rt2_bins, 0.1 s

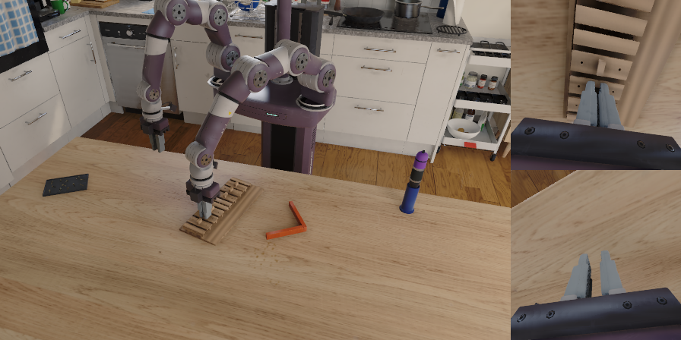R 372 -289 101, 1 0 -100, 0 100 0, 18. L 524 28 34, 0 0 -100, -1 100 0, 7. Base. Camera 1260 636 876, -71 -40 -58, -50 87 0

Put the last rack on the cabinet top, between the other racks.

0 128 128 128 128 128 128 207 128 128 128 128 128 128 199 128 128 128
